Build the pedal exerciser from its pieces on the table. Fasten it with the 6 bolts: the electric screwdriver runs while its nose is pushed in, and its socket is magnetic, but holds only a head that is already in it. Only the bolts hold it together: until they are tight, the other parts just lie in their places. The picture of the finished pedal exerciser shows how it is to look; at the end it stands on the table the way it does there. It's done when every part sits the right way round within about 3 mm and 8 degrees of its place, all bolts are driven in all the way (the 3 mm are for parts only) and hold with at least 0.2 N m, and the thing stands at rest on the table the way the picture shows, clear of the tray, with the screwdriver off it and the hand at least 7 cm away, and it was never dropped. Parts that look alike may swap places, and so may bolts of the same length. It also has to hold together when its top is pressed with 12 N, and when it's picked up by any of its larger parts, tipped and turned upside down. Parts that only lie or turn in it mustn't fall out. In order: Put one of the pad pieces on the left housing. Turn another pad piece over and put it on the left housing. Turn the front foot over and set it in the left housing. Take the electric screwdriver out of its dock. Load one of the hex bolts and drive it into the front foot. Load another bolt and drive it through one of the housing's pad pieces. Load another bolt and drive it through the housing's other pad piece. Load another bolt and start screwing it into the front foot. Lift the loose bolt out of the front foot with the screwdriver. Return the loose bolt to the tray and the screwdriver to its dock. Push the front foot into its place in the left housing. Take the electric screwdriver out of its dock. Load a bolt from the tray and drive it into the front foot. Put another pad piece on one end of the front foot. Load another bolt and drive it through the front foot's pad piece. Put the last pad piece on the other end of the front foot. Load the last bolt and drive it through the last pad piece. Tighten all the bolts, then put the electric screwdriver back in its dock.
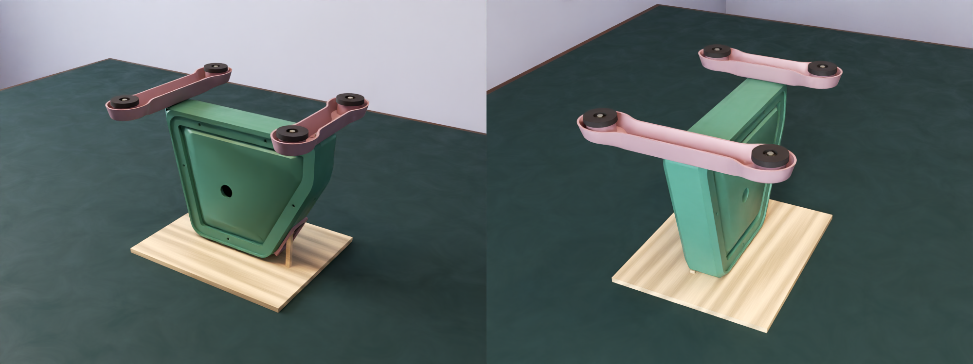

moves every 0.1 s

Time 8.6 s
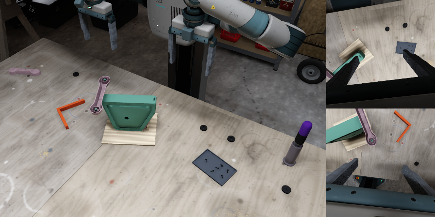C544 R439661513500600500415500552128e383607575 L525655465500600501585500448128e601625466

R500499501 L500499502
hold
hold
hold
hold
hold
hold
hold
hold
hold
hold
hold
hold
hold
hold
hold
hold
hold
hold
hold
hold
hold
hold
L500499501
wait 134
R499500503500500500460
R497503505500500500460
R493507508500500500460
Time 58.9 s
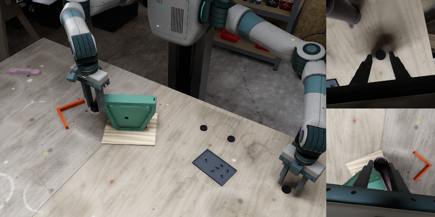C544 R440691451500600500415500552044e416633533 L616737397500600500569500427050e634653479

L499505501
L498505500
L498505500
L499505501
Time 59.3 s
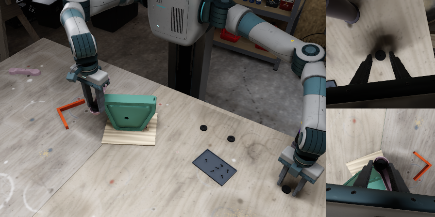C544 R440691451500600500415500552044e416633533 L615739397500600500569500427050e633654479

L500505501
L500506502
L499506501
L499506502
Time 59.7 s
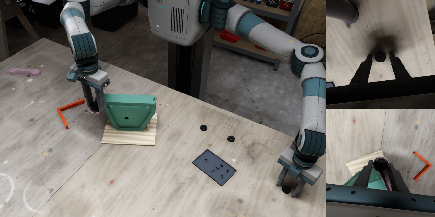C544 R440691451500600500415500552044e416633533 L615742397500600500569500427049e633655479

L499505501
L500498502
hold
hold
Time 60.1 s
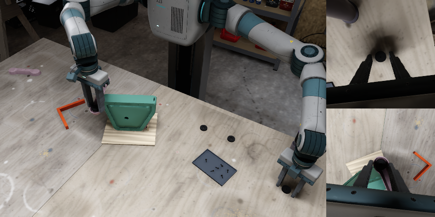C544 R440691451500600500415500552044e416633533 L615742397500600500569500427049e632655479

hold
L499498501
hold
hold
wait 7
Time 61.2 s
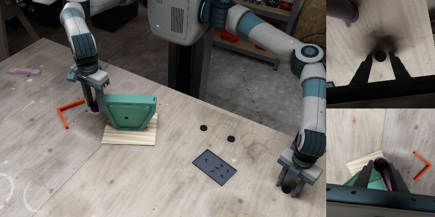C544 R440691451500600500415500552044e416633533 L615742397500600500569500427050e632655479

L500498502500500500460
L500498502500500500460
L500498502500500500468
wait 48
R500498502
R500496502 L500496502
